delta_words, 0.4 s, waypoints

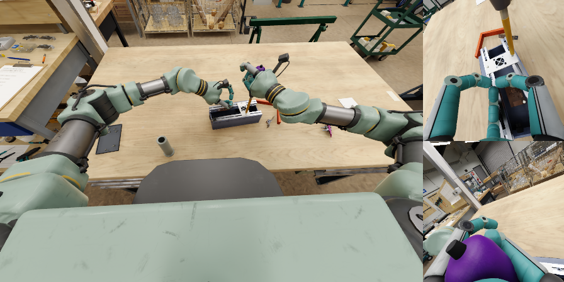R 113 324 486, -54 4 84, 38 90 21, 10, tips 0 0 136, -14 -8 56, 18 -12 84. L 88 469 467, 79 59 15, 24 -7 -97, 8, tips 0 12 133, 10 -6 132, -10 -6 132. Base. Camera 572, 0 87 49, 100 0 0

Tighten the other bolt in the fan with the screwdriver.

R right 1 down 3 tipaway 0 close 10t499501499i527521463m461513438 L right 0 close 1i500500500m501500500 B500500500
